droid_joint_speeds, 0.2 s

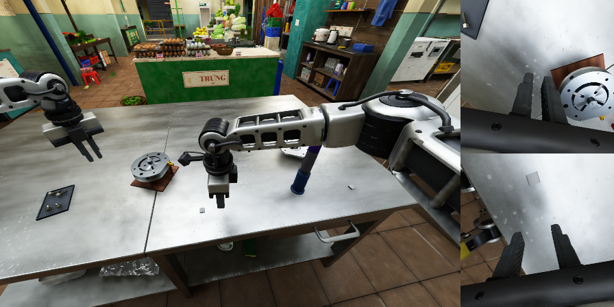R joints 91 8 -103 90 -89 78 -11, 407 27 79, -1 -1 -100, 100 4 -1, 37. L joints 104 57 -112 71 -80 83 -123, 510 419 148, 0 0 -100, 69 -72 0, 13. Torso joints 357. Base. Head 0 40. Camera 125 0 480, 77 0 -64, 0 -100 0

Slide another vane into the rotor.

[-0.26, -0.51, -0.06, -0.67, -0.07, -0.12, -0.38, 0.64, 0.00, 0.00, 0.00, 0.01, 0.00, 0.00, 0.01, 0.88, 0.000, 0.000, 0.000, 0.00, 0.00, 0.00]
